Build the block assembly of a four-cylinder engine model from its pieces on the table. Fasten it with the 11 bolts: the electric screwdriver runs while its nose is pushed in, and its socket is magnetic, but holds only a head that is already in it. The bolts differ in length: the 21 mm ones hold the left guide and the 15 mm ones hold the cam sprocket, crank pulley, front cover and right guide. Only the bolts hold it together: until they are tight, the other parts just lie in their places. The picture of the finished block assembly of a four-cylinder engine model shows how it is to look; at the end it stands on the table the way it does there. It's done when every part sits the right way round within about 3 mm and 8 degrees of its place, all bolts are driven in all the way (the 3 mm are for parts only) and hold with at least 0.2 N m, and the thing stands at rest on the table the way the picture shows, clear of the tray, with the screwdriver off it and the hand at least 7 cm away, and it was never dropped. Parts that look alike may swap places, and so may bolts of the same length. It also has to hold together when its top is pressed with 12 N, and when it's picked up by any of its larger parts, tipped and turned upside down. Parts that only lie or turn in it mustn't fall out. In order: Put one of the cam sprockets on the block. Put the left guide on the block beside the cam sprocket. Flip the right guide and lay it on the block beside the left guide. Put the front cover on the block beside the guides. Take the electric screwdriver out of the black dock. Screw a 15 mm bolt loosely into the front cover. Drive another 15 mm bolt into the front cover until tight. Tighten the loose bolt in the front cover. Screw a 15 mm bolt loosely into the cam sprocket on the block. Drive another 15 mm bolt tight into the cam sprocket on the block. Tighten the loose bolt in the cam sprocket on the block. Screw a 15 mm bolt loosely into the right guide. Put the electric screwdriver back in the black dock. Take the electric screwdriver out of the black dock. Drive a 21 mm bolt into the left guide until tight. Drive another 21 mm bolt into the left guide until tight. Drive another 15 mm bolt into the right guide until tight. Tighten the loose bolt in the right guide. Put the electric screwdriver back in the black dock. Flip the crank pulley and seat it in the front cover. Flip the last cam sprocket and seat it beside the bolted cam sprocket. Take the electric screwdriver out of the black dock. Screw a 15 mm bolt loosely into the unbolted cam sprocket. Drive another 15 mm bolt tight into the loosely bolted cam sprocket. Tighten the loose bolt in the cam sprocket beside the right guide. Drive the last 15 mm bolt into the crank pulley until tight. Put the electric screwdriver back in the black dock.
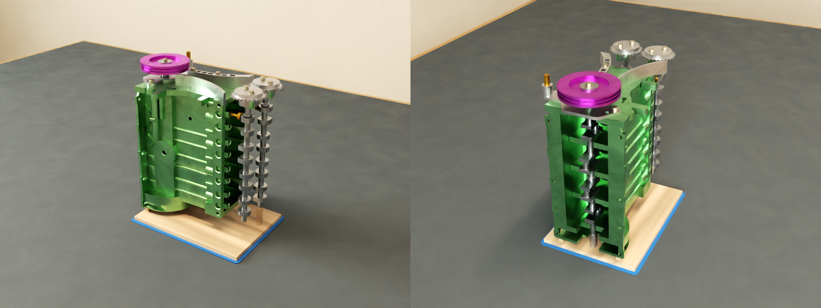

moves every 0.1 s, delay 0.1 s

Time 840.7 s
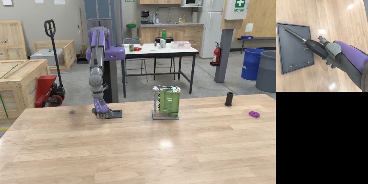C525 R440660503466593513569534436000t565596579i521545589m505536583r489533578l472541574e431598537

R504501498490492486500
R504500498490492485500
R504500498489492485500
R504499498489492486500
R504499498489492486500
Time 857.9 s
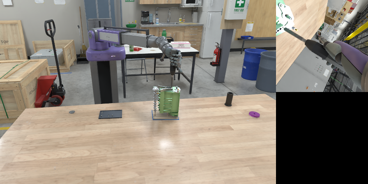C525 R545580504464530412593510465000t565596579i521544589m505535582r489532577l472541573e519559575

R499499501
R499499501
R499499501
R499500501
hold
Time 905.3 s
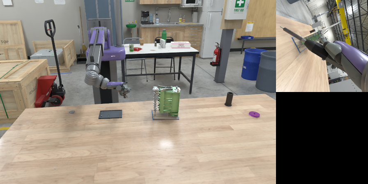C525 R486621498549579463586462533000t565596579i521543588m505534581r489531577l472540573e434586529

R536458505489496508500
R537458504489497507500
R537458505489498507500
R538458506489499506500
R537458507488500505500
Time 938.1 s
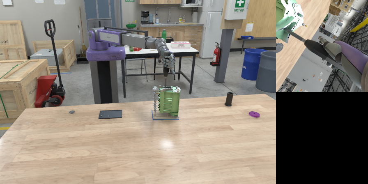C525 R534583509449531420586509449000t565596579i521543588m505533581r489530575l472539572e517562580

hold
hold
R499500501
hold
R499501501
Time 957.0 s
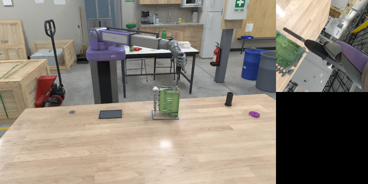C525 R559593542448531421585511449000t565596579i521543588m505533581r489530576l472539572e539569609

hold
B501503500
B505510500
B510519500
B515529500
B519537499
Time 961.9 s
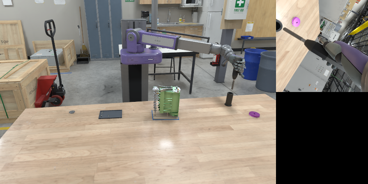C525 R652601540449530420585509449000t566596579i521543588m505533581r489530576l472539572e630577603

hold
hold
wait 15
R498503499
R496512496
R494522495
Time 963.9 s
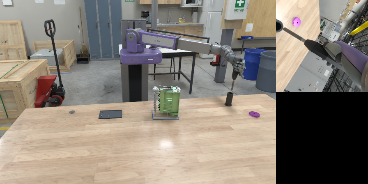C525 R651602540449530420585509449000t566596579i521543588m505533581r489530576l472539572e630577603

R495531496
R496536499
R499535500
R500530501
R500525501
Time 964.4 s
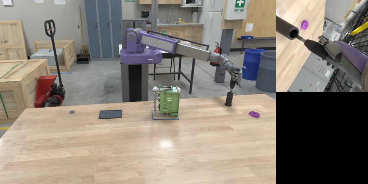C525 R650620538448529420585509449000t566596579i521543588m505533581r489530576l472539572e629594602

R500517502
R499508502
hold
hold
R499498500
R499498500501500500500
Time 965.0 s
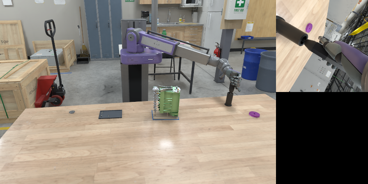C525 R650625539449530420585510449000t566596579i521543588m505533581r489530576l472539572e629598602

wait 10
R500499501
R500501502
R500503503
R500503502
R500503501
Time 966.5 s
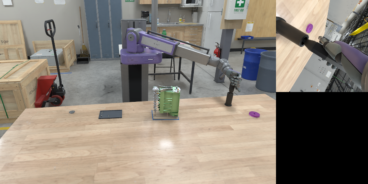C525 R651626539448530420585510449000t566596579i521543588m505533581r489530576l472539572e630599602

R499502501
R499502501
R499502500
R499502500
R499502500
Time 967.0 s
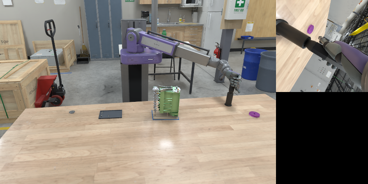C525 R651628540449530420585510449000t566596579i521543588m505533581r489530576l472539572e630600602

R499502500
hold
hold
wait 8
Ri500498496
R499499499499500500500i500504504m500505507r500503505l500504505
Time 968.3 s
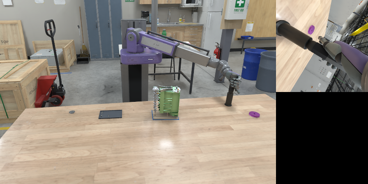C525 R651629540449530420586510449000t566596579i521543588m505533581r489530576l472539572e630601602

Ri501521515m500529528r499527528l498518519
Ri502538521m500552533r498549533l496529522
Ri502533514m500550524r497546525l496528516
Rt499500500i501521506m500529508r498528508
Ri500513502m500514501r499513502l498510502
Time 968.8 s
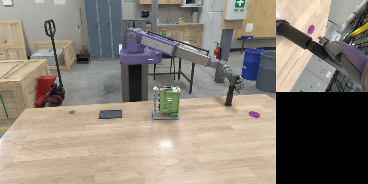C525 R651629540449530419586510449000t565596580i523581608m505587616r487580611l468570596e630601602

Rt499500500i500508501r500507500l499506500
hold
Rr500502500
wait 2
Rt501500501
hold
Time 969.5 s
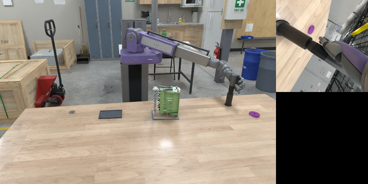C525 R651629540449530420586510449000t563596579i523589610m505593616r487587611l467576596e630601602

Rt501500500
Rt497501500
R500499500t496502500
R507497503t499500500
R515495508t501499500
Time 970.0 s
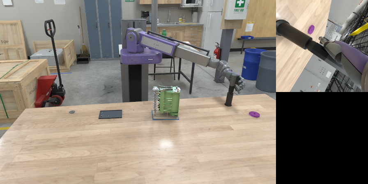C525 R651629540449530419586510449000t562597580i523589610m505593616r487587611l467576596e631601603

R524492513t502498500
R529491516t502499500
R532491517
R529491515
R518494510
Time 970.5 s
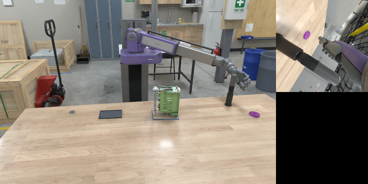C525 R664625546449529419585510449000t565595580i523589610m505593616r487587611l467576596e644598608

R506497504
hold
hold
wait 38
R500498501
R501491501
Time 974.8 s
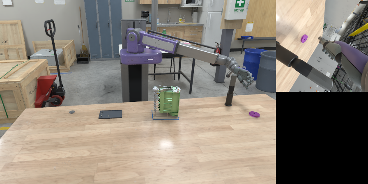C525 R668625548449530419586510449000t565595580i523589610m505593616r487587611l467576596e646598609

R504483502502500499500
R509475504504499499500
R512468504507500498500
R502462497510503495500
R487459486512507491500
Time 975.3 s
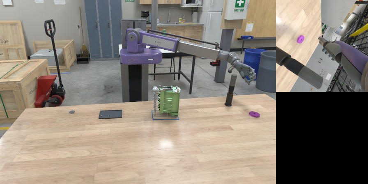C525 R672614549449536422586511450000t565595580i523589610m505593616r487587611l467576596e648583608

R470464477512511489500
R460471473511513489500
R453480472509514490500
R450486472508514491500
R449492474507514491500
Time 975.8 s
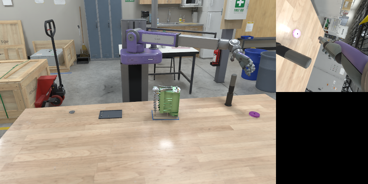C525 R654601538445559441576507436000t565595580i523589610m505593616r486587611l467576596e635565593

R449497475507514491500
R449502475506514492500
R448506475505514492500
R449509475504513492500
R449512475504513492500
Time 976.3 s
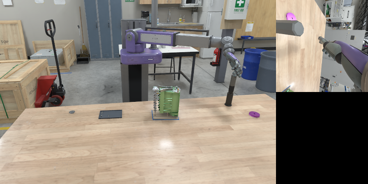C525 R632602528443572460562505422000t565595580i523589610m505593616r486587611l467576596e619562581

R450514475503512491500
R450516476502511490500
R450517478500511489500
R451517480499510488500
R454517483499509488500
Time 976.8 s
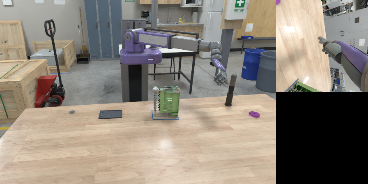C525 R605611515450583475543499410000t565595580i523589610m505593616r486587611l467576596e593567567

R460515486499508489500
R476508492499505493500
R490503498
hold
hold
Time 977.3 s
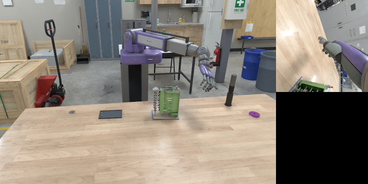C525 R592617510459589479535493406000t565595580i523589610m505593616r486587611l467576596e582570564

hold
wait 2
B500501500
B500505500
B500513500
B501521500
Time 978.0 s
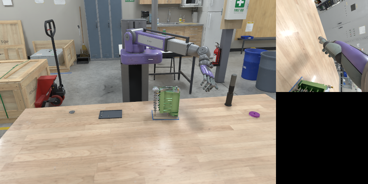C525 R594617511459589478535493406000t565595580i523589610m505593616r486587611l467576596e585570565

B501529500
R500499500 B501536500
B501542500
B501549501
B502555501
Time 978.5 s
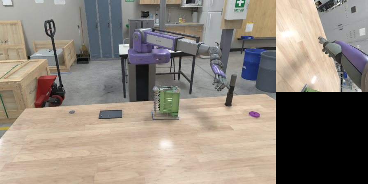C525 R612617512459589478535493406000t565595580i523589610m505593616r486587611l467576596e600570566

B502559500
B502562500
B502566500
B502569500
B502571501
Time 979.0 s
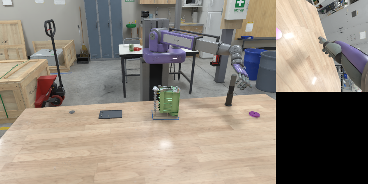C525 R651616515459589478535493407000t565595580i523589610m505593616r486587611l467576596e641570569

B502569501
B502570500
B502569500
B502565500
B502561500
